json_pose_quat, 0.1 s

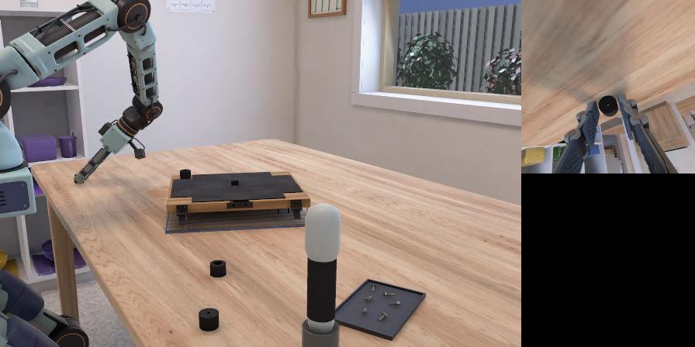R 281 371 27, -61 35 -71, -50 -87 0, 33. Base. Camera 5 -1142 375, 48 84 -24, 87 -50 -1
{"arm": {"position": [0.281, 0.371, 0.027], "rotation": [0.098, -0.894, 0.237, 0.367], "gripper": 0.033}, "base": [0.000, 0.000, 0.000]}

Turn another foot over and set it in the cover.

{"arm": {"position": [0.281, 0.371, 0.028], "rotation": [0.095, -0.899, 0.238, 0.356], "gripper": 0.036}}
